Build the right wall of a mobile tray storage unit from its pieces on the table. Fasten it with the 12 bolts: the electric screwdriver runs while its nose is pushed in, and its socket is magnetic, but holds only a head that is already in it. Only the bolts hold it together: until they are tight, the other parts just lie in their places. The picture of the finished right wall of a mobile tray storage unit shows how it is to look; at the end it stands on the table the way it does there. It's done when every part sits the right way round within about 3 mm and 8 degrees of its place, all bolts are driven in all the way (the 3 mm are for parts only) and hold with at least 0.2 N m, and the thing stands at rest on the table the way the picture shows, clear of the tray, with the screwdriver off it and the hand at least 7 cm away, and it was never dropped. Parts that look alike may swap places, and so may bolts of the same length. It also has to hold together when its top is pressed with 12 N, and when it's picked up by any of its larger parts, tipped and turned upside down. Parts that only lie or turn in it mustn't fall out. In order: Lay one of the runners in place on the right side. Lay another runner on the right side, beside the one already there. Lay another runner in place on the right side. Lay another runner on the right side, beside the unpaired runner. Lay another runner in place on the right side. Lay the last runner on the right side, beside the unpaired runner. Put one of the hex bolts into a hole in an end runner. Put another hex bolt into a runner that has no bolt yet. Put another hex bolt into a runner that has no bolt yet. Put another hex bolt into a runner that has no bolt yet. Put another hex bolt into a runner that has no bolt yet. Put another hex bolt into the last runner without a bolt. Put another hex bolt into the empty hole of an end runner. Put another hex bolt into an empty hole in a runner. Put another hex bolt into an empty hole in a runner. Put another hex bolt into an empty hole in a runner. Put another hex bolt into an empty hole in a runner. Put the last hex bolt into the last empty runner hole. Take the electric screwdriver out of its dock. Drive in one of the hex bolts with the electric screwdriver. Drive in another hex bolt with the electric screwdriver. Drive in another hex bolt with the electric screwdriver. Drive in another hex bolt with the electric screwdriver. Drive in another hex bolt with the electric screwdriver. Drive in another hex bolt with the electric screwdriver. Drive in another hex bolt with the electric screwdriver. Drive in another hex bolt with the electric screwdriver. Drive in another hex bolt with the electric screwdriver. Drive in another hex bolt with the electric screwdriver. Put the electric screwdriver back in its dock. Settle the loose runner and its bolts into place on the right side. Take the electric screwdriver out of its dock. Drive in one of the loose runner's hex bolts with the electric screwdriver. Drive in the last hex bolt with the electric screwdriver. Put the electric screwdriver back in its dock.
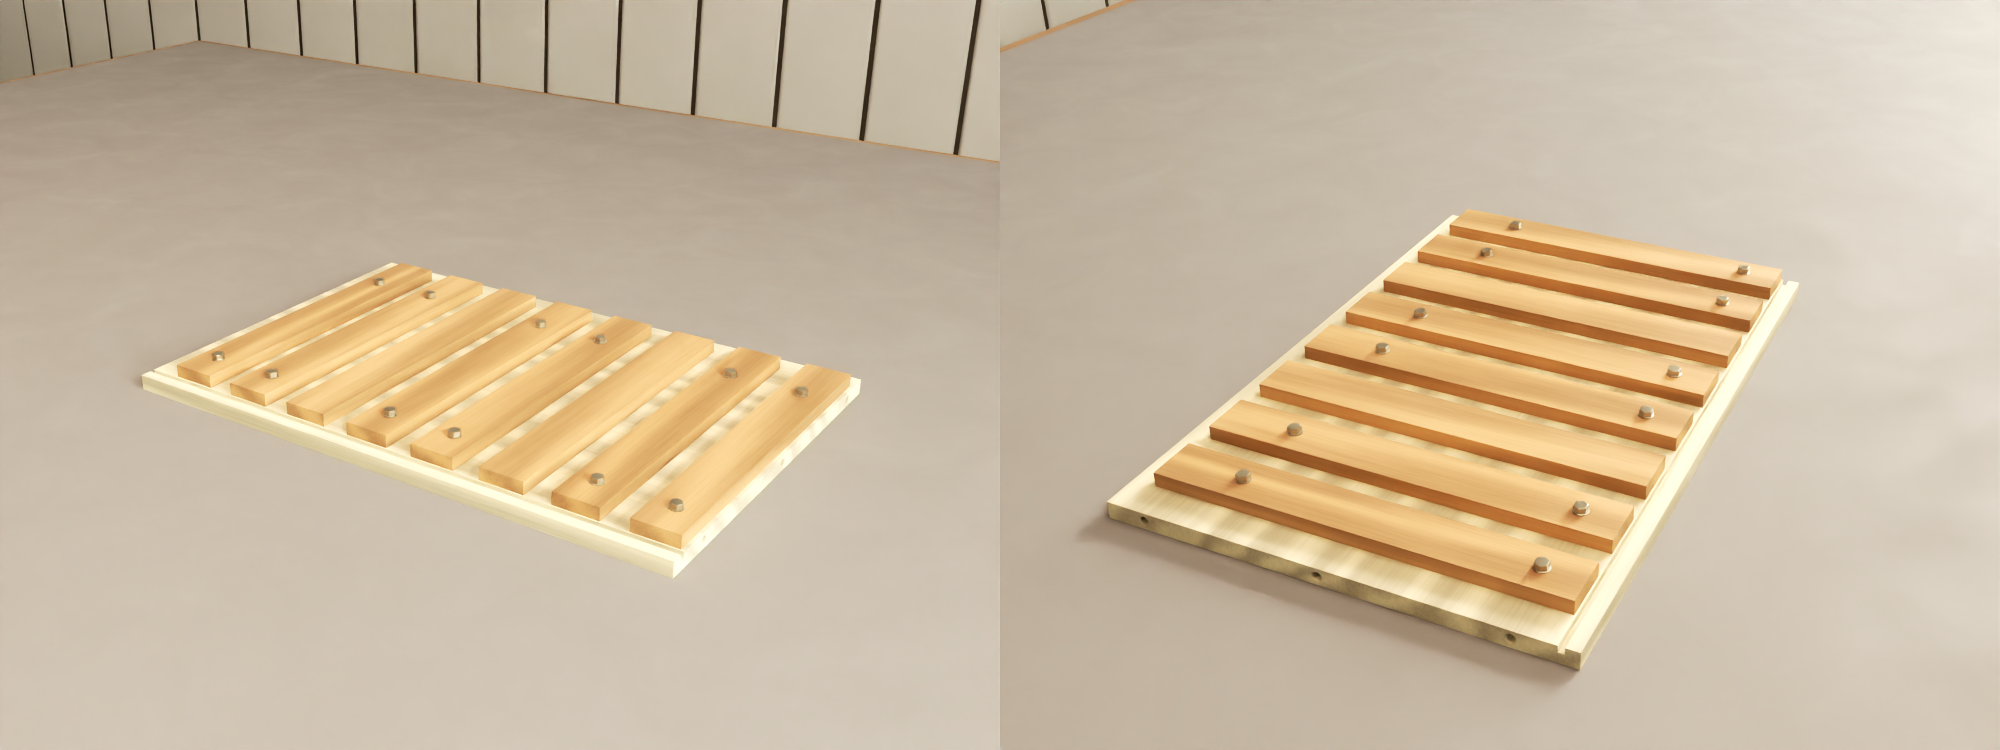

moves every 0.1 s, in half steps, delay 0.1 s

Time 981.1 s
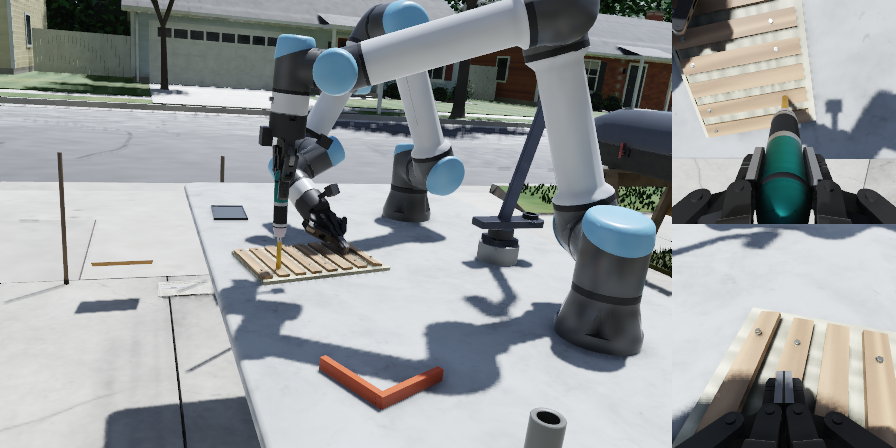C515 R511602575557552437426501433000 L474564541496600500529501404029

L500480500499500497500
L504472501
L511470506
L529472516499500504500
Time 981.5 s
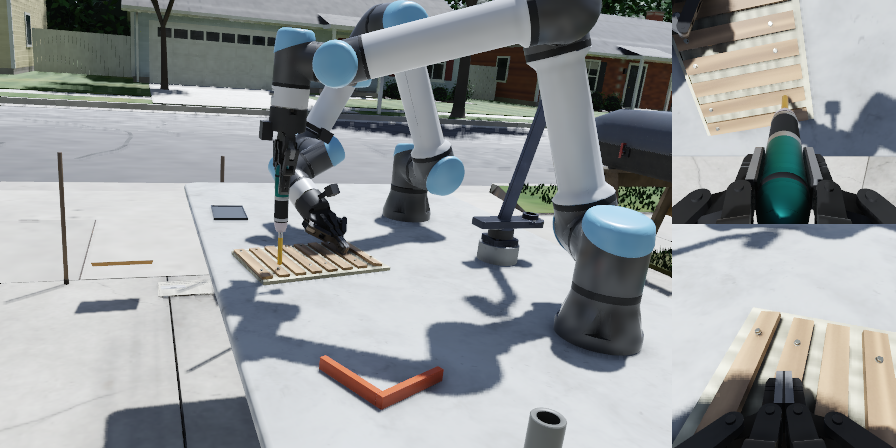C515 R511602575557552437426501433000 L475560541496600499529500404029

L559484532496500505500
L586494545496500507500
L598500548495500509500
L600500549495500509500
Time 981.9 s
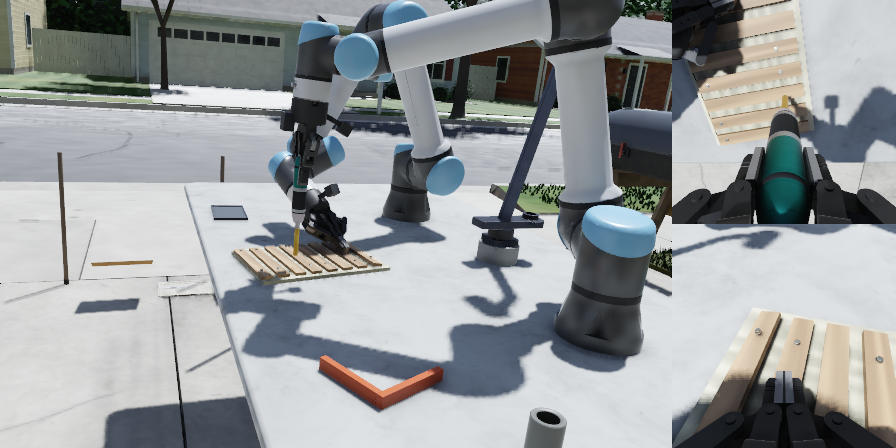C515 R511602575557552437426501433000 L486557547493600497529499404029

L598500548496500507500
L598500548496500507500
L598498548496500507500
L596498548496500507500
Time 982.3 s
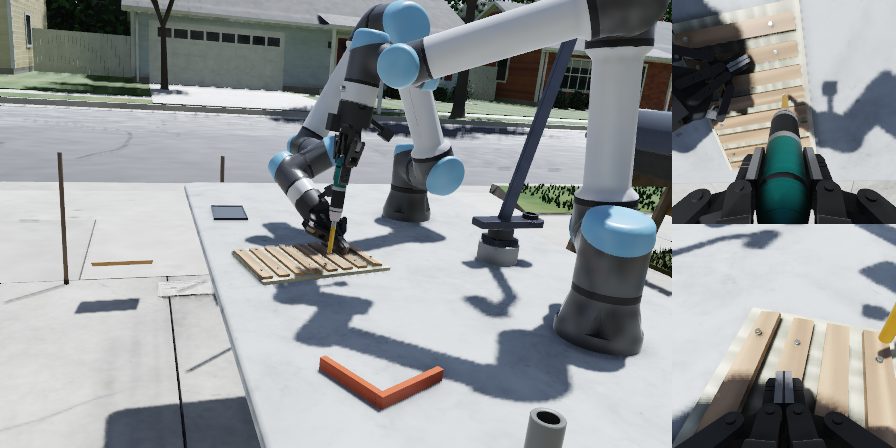C515 R511602575557552437426501433000 L508557558486599494529498404029

L589498543496500507500
L578498540498500506500
L563498533499500504500
L547502524497500503500
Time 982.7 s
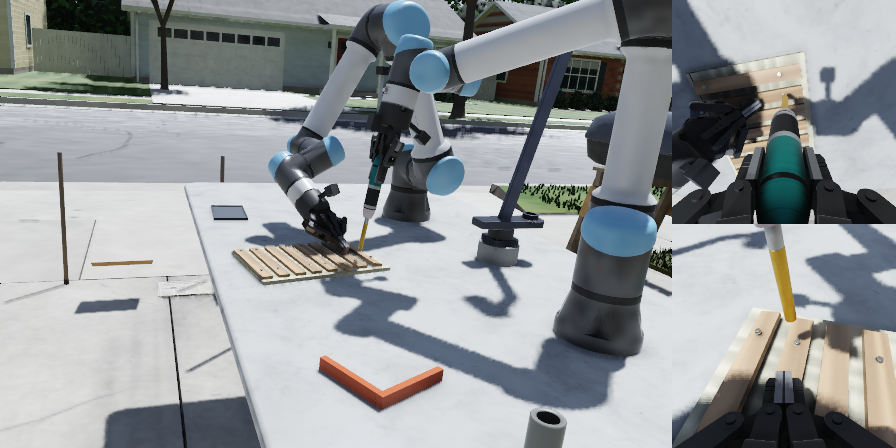C515 R511602575557552437426501433000 L527557567479597491529497404029

L531508514
L516510509
L505510504
L500508500
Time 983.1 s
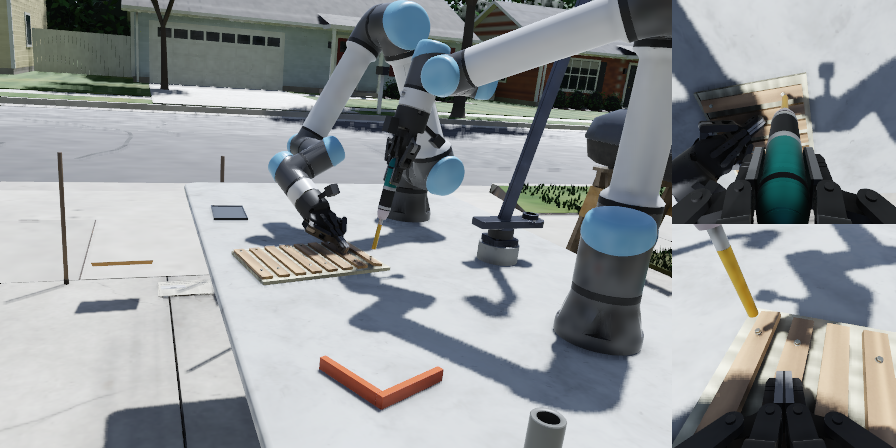C515 R511602575557552437426501433000 L535559571478597489529496404029

L498502499
hold
hold
hold
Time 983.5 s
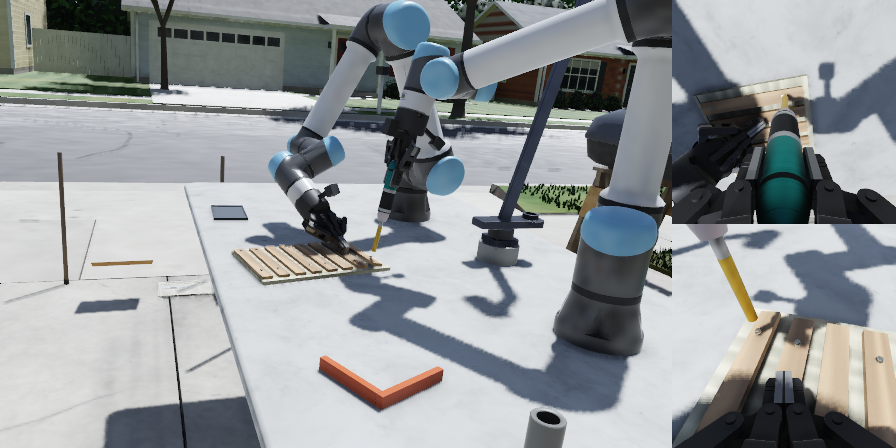C515 R511602575557552437426501433000 L535560571478597489529496404029

hold
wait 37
L497502501
L496504501
L495506503
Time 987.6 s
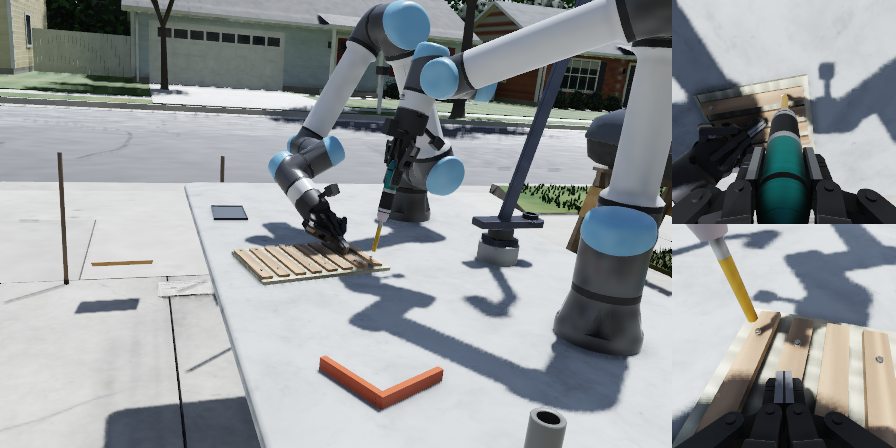C515 R511602575557552437426501433000 L535560571478597489529496404029

L495506503
L497506501499500502500
L500504500
L500502500
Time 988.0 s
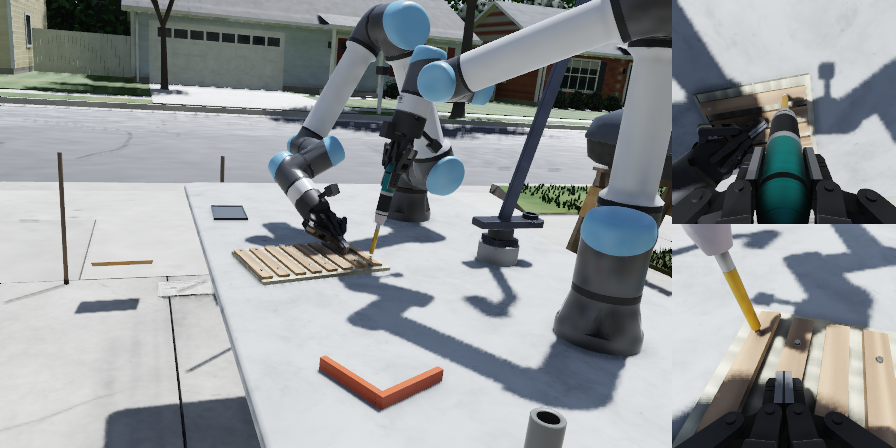C515 R511602575557552437426501433000 L534562572478597489529496404029

hold
hold
hold
hold
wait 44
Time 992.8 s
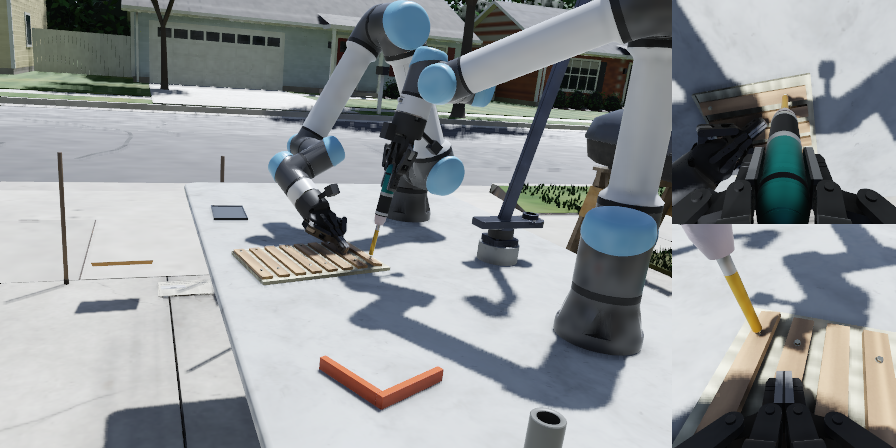C515 R511602575557552437426501433000 L534562572477597489529496404029

hold
L503498499
hold
L502500501
L500502500
hold
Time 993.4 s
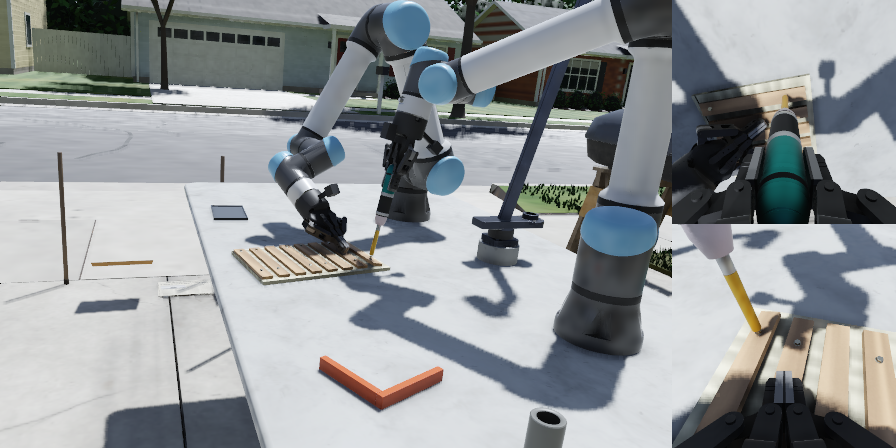C515 R511602575557552437426501433000 L534562572477597489529496404029

L500500500
L500500500
L500502500
hold
L500502500
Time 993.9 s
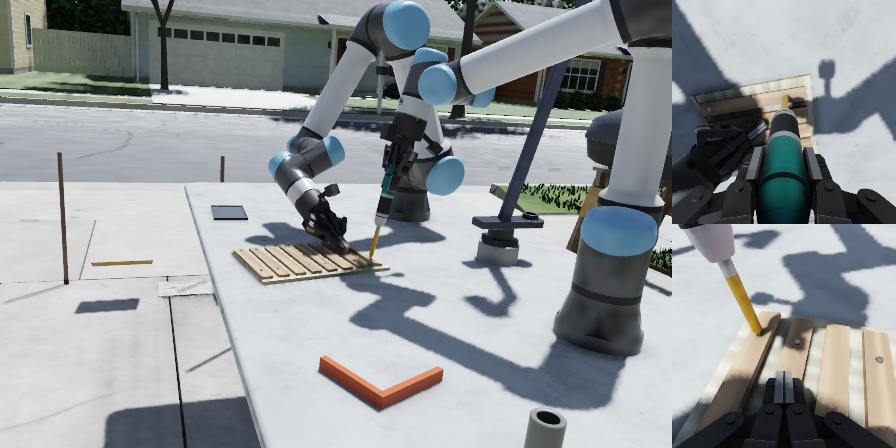C515 R511602575557552437426501433000 L534563571477597489529496404029

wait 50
L500504500
hold
L500506500
hold
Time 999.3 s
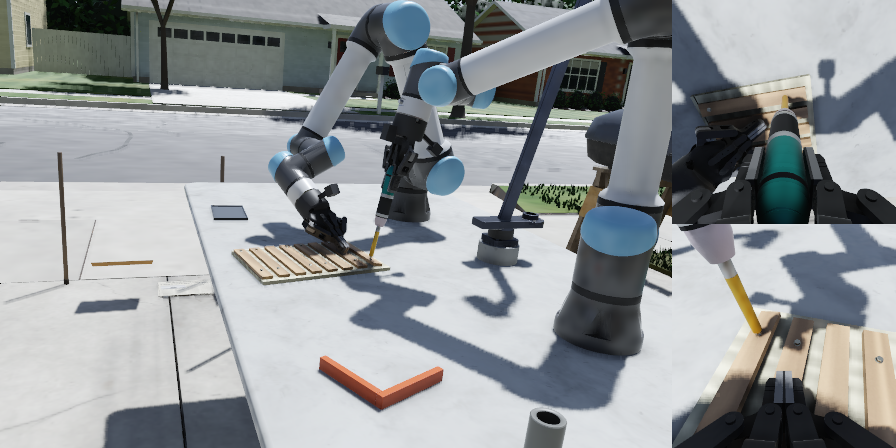C515 R511602575557552437426501433000 L534563571477597489529496404029

L498506499
L498506499
L498508499
hold
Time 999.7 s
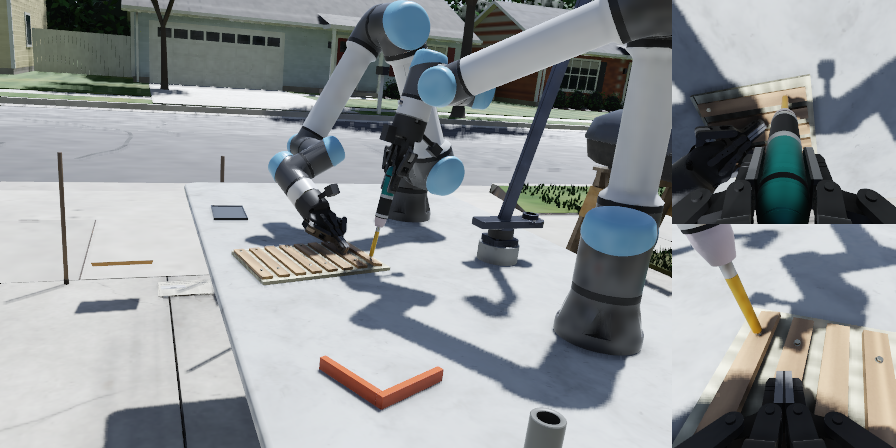C515 R511602575557552437426501433000 L534563571477597489529496404029

hold
hold
hold
hold
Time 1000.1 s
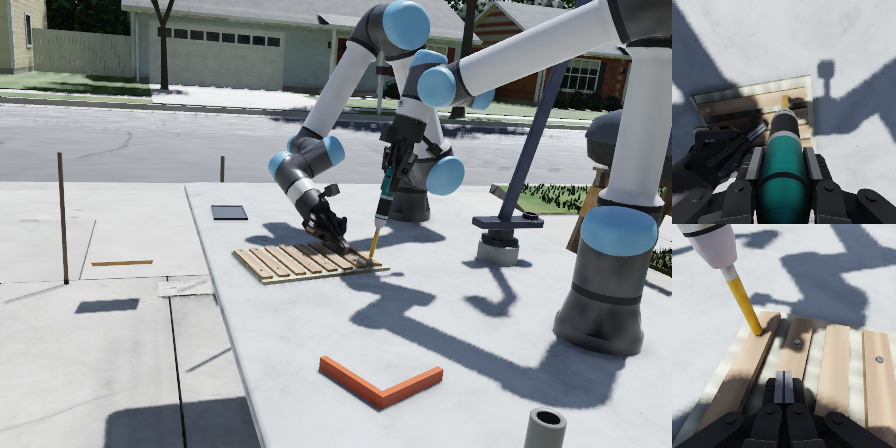C515 R511602575557552437426501433000 L534564571477597489529496405029

hold
hold
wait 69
L497504497503500499500
L495504496503500497500
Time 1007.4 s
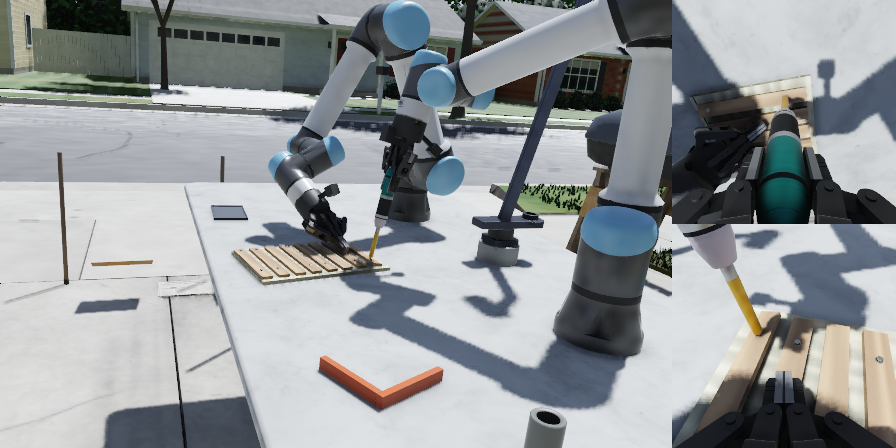C515 R511602575557552437426501433000 L534564571478597489529496404029

L493504496504500495500
L490504497502500494500
L490504497502500494500
L493504496504500495500
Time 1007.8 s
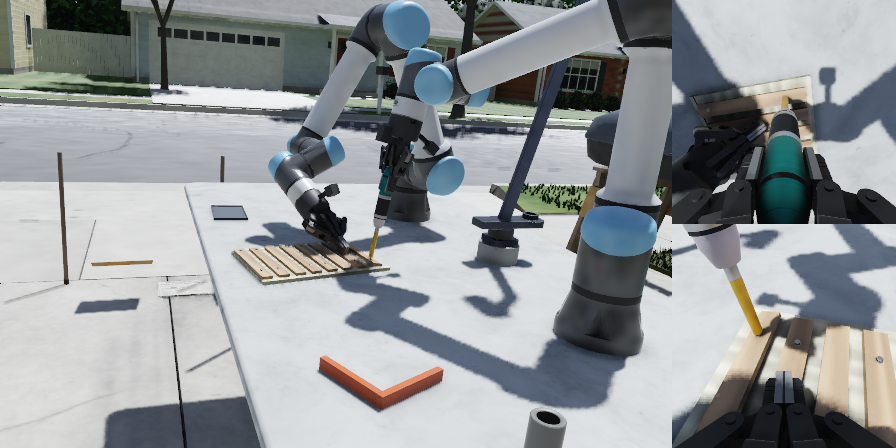C515 R511602575557552437426501433000 L532563571481598491529496404029

L493504496503502497500
L493504496503500497500
L491504495504500495500
L491504495502500494500
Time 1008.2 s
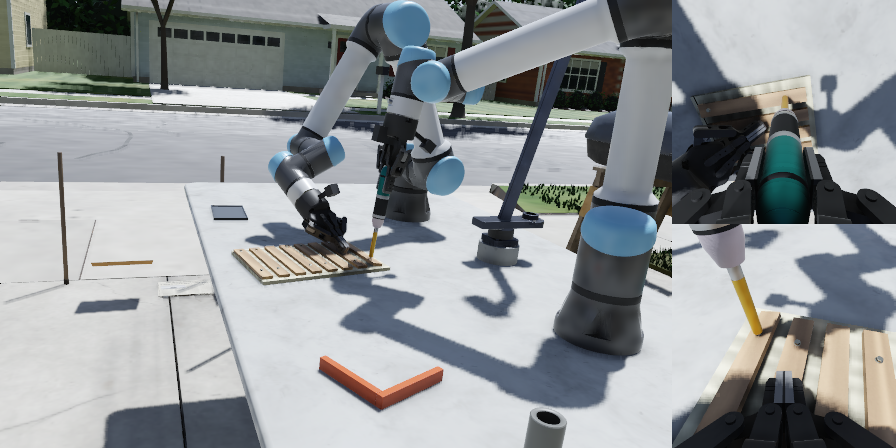C515 R511602575557552437426501433000 L531563570485599493529498404029

L492504498501500496500
L493504496501500496500
L493504496
L497506497501500498500
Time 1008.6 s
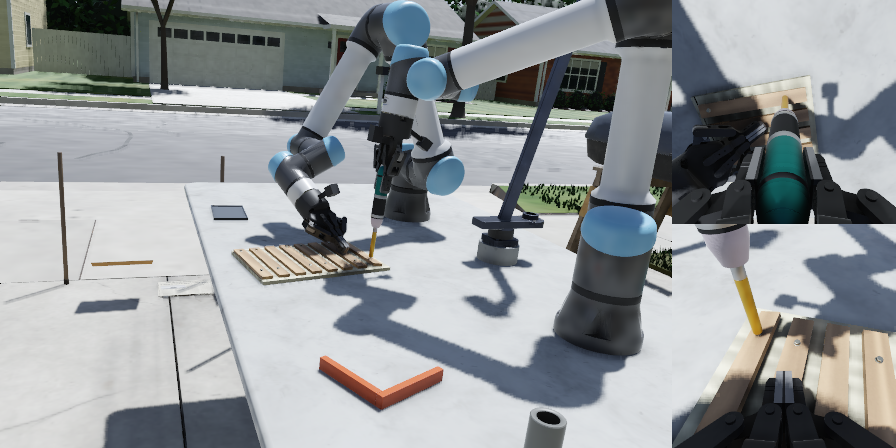C515 R511602575557552437426501433000 L529563569488599495528498404029

hold
hold
hold
R500512500
hold
hold
R500510500
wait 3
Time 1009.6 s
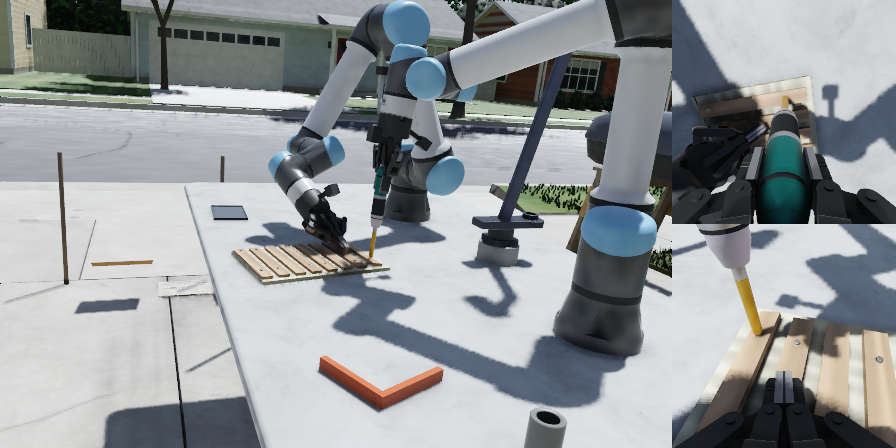C515 R510602575557552437426501433000 L529563569489599495528499404029

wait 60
L498504499
L496504499501500498500
L495504496501500496500
L493504496503500497500
L491504495501500496500
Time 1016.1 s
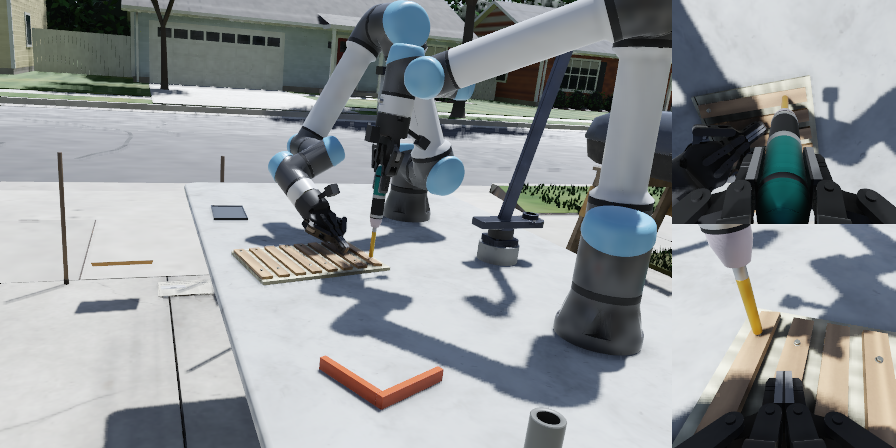C515 R510602575557552437426501433000 L528563568490599496528499404029

L490504497501500496500
L491506495501500496500
L491506495503500497500
L489504494503500497500
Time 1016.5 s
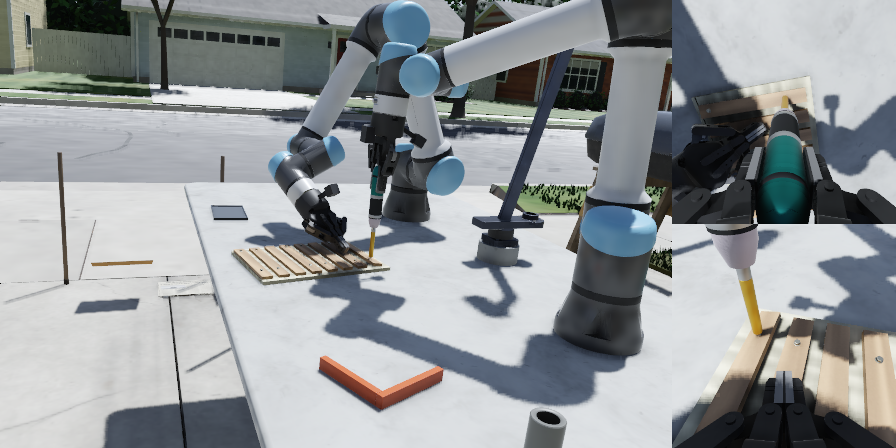C515 R510602575557552437426501433000 L527563568494600498528500404029

L491504495501500496500
L491506495501500496500
hold
L496504499
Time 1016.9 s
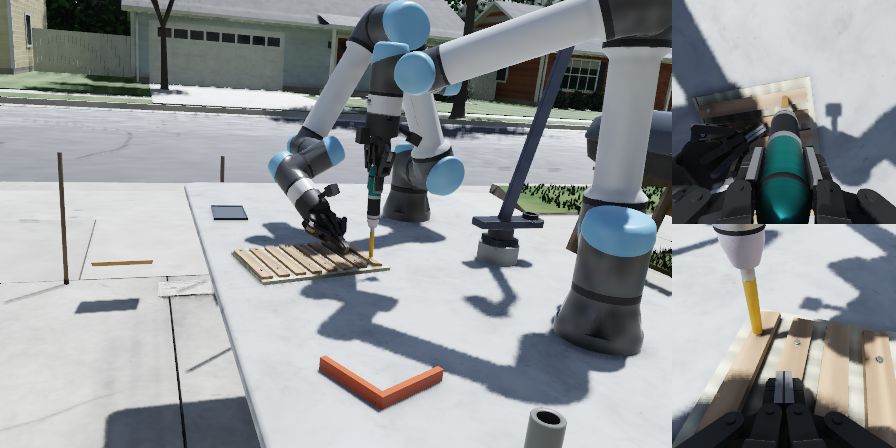C515 R510602575557552437426501433000 L525563567498600500528500404029

L498504499499498502500
hold
hold
hold
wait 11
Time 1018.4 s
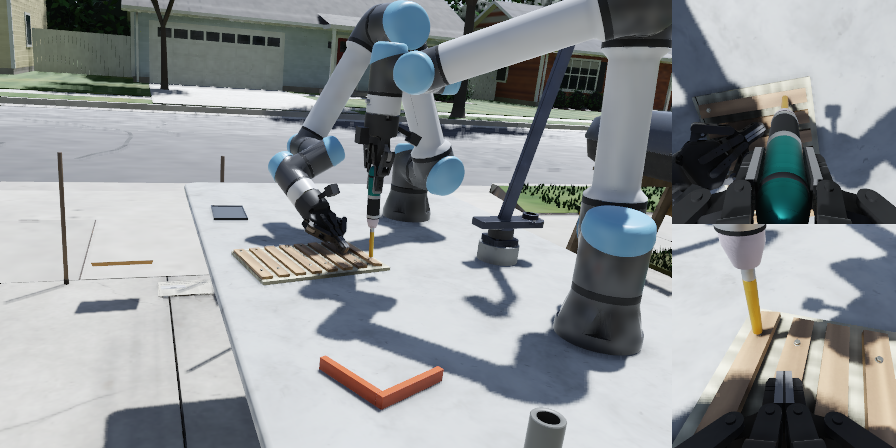C515 R510602575557552437426501433000 L525563567498600500529500404029

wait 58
L502504501499500504500
L505504504498500506500
L505504504498500508500
L505504504498500508500
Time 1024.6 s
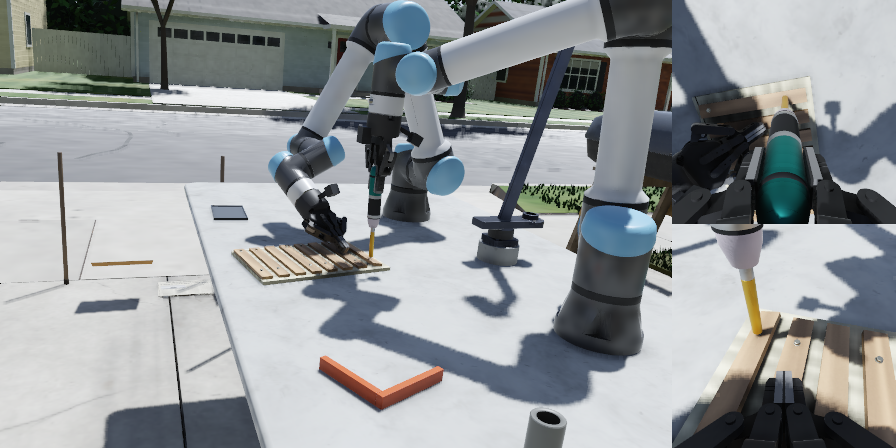C515 R510602575557552437426501433000 L526563567496600499529500404029

L505504504498500508500
L507506504498500508500
L506506502498500506500
L506504502498500506500
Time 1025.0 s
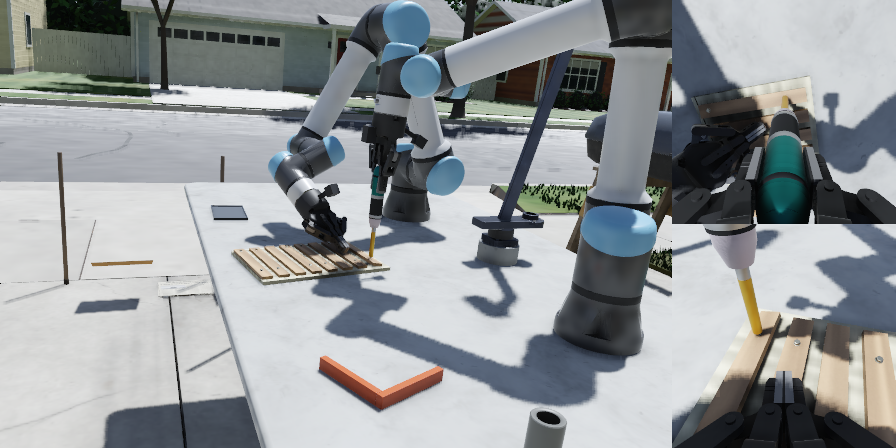C515 R510602575557552437426501433000 L527563568492600497528499404029

L507504504498500508500
L507506504496500507500
L505506504496500505500
L506506502498500506500
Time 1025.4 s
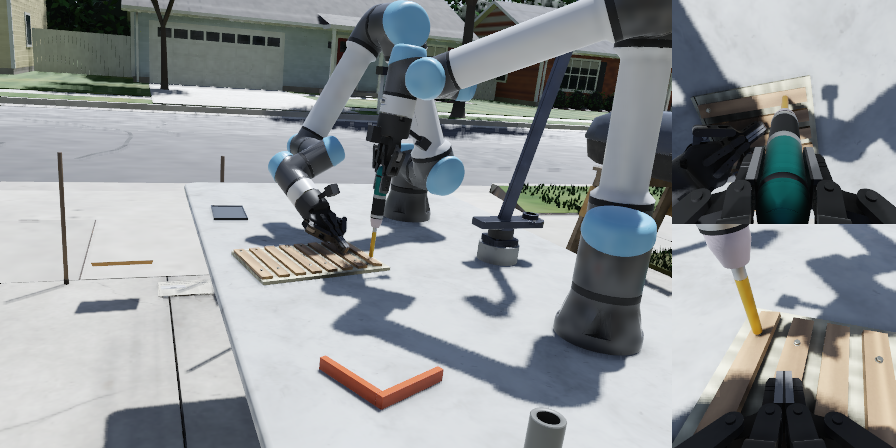C515 R510602575557552437426501433000 L529563569489599495528498404029

L508506502498500506500
L507506504498500506500
L507506504496500505500
L507506504498500506500
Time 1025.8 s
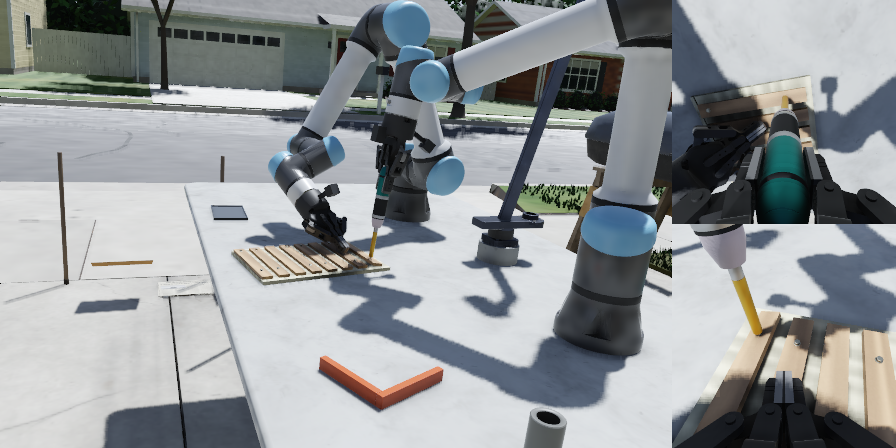C515 R510602575557552437426501433000 L531563570484599493529498404029

L508506502498500506500
L507506504499500504500
L505506504499500504500
L505506504499500504500
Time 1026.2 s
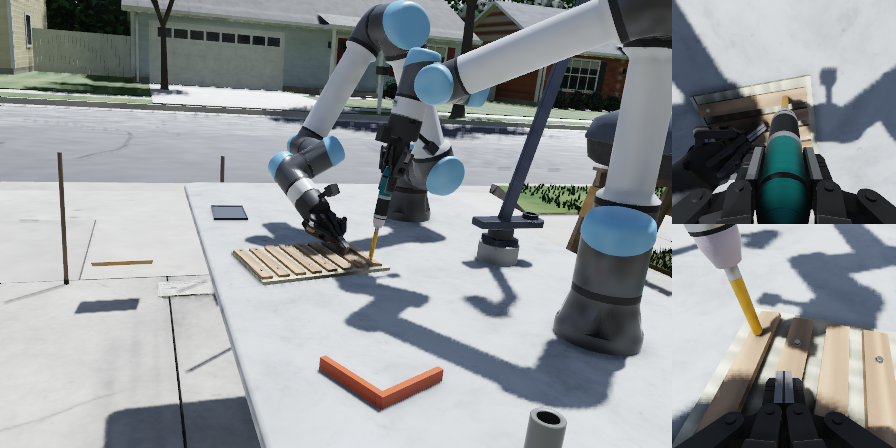C515 R510602575557552437426501433000 L532563571481598491529497404029

L504506501
L502504501500500500500
hold
hold
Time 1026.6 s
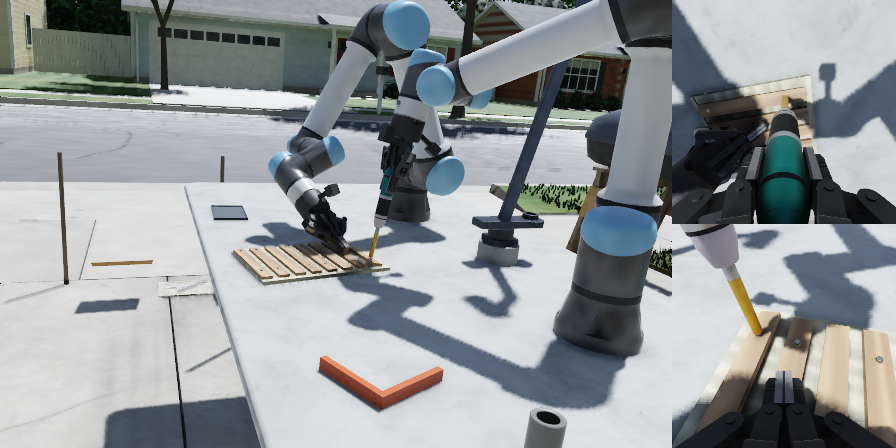C515 R510602575557552437426501433000 L533563571479597490529496404029

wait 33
L500506500502494501500
R502512501 L500506500504484501500
L498504499506476502500
L498504499506472502500
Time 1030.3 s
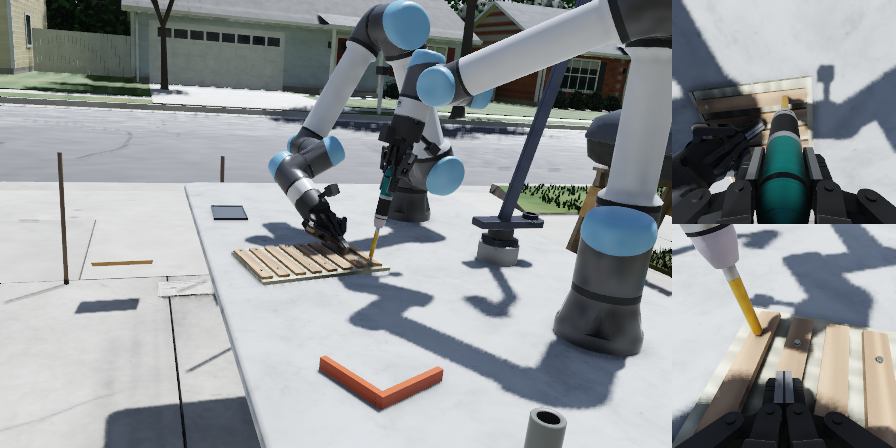C515 R510602575557552437426501433000 L533564571479597489536498407029

L500506500506472502500
L500506500506472502500
L500506500506472502500
L500504500506474502500
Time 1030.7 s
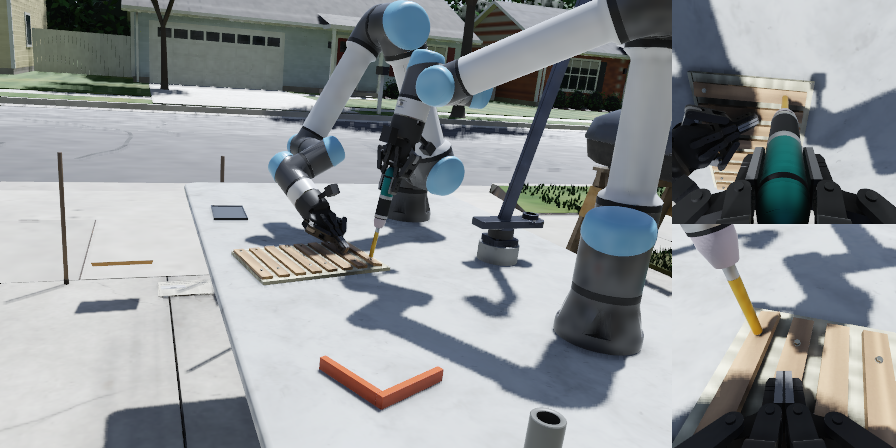C515 R510602575557552437426501433000 L533564571479597489554502416029

L500504500506474502500
L498506499506472502500
L498506499506476502500
hold
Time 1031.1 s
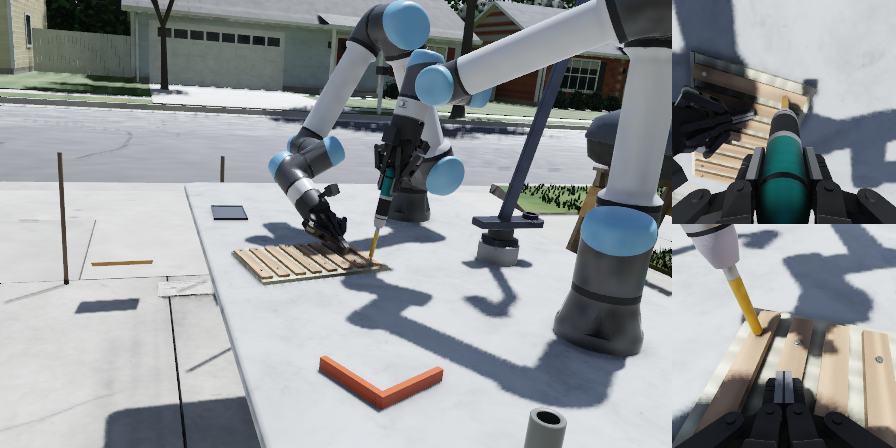C515 R510602575557552437426501433000 L533564571479597488570506429029

hold
hold
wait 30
L500504500506476502500
L500504500511442506500
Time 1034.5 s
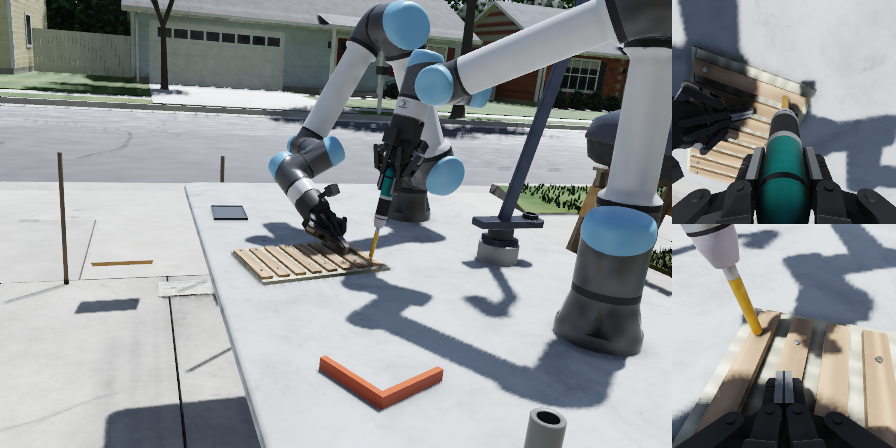C515 R510602575557552437426501433000 L533564571479597488572506431029

L500506500515422507500
L498506499517418507500
L498506499517418507500
L499504502516416509500
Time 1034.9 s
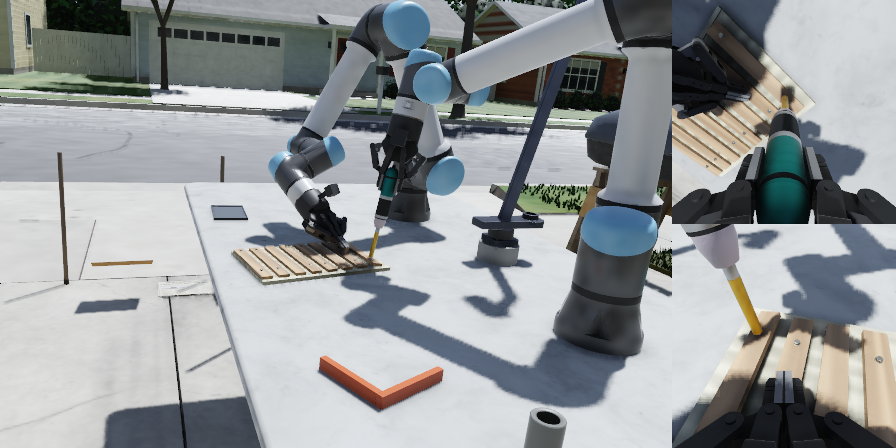C515 R510602575557552437426501433000 L533564571481597486596515475029

L499504502516418509500
L497504501516420509500
L498504499513442506500
L498504499507474504500
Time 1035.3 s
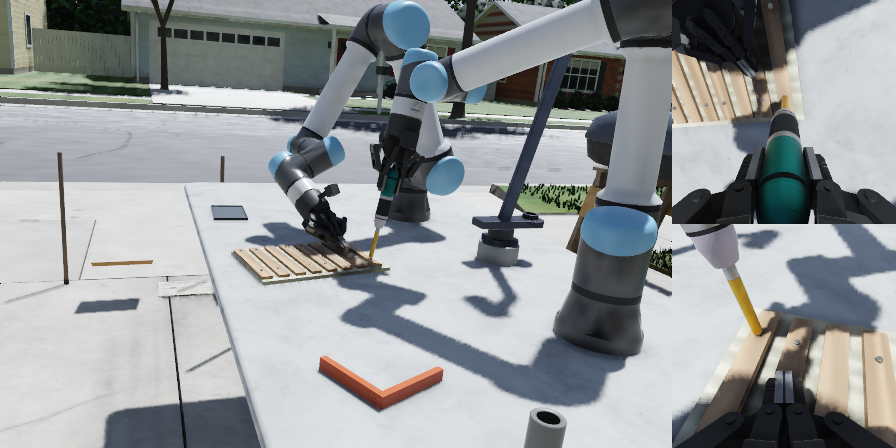C515 R510602575557552437426501433000 L534564571484598485591520536029

hold
hold
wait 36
L497502501
hold
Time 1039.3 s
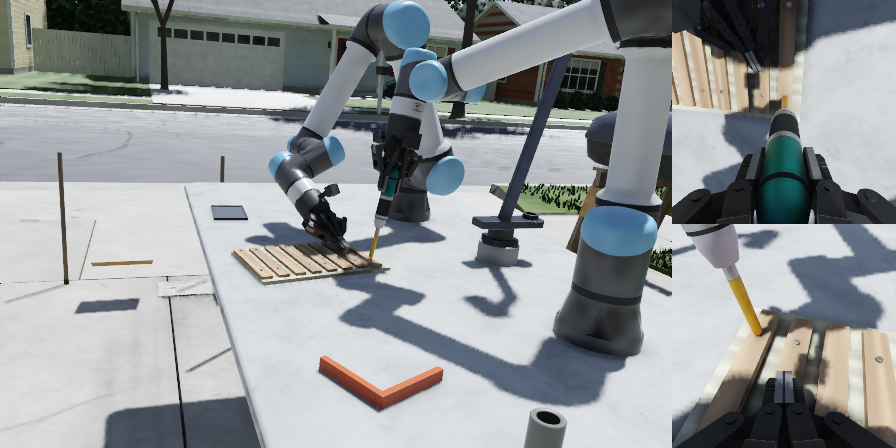C515 R510602575557552437426501433000 L534564571485598486586520546029

L497500501
hold
L499500502
hold
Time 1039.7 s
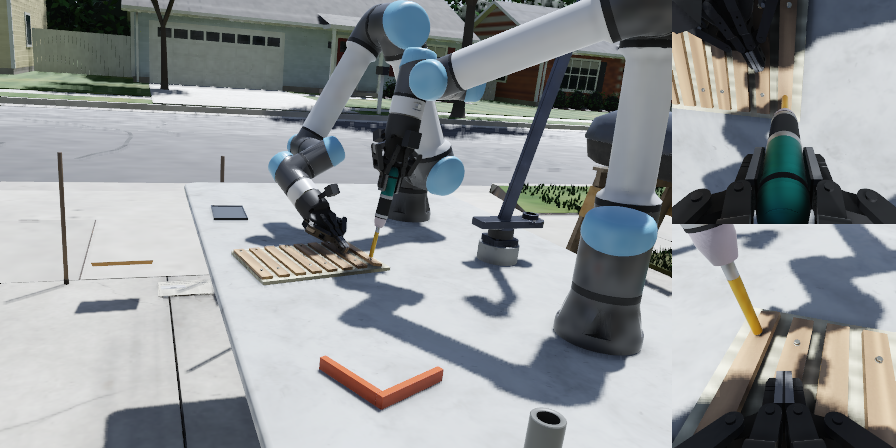C515 R510602575557552437426501433000 L534563571485598486586520546029

hold
hold
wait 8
L498502499500516500500
L498502499495546496500
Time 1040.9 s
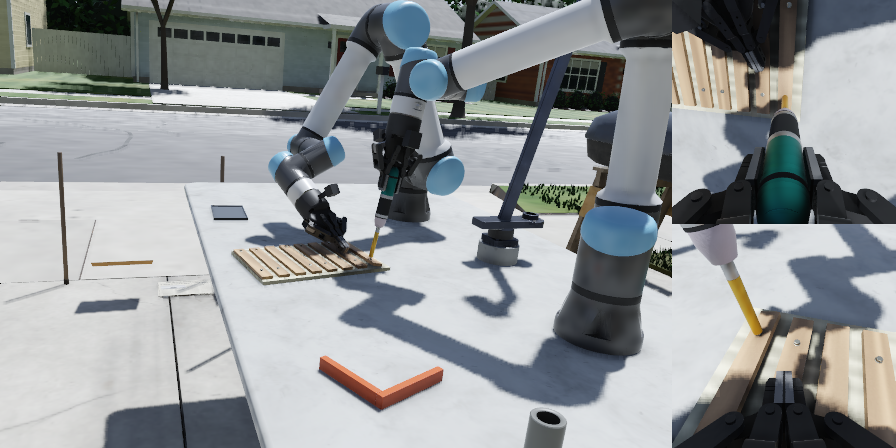C515 R510602575557552437426501433000 L534563571485598485586520546029

L497500501491566495500
L497502501489572494500
L497502501489574494500
L499502502489574494500
